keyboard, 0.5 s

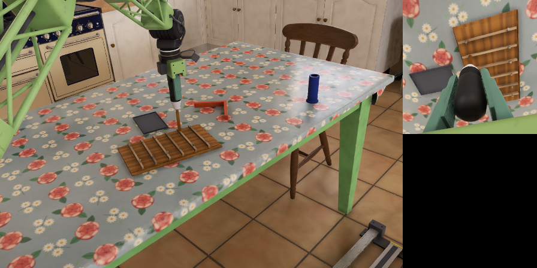R -122 484 1099, 1 100 0, 44 0 -90, 36. Base. Camera 633, -4 50 87, 100 7 0

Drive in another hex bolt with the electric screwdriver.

> f1 x36
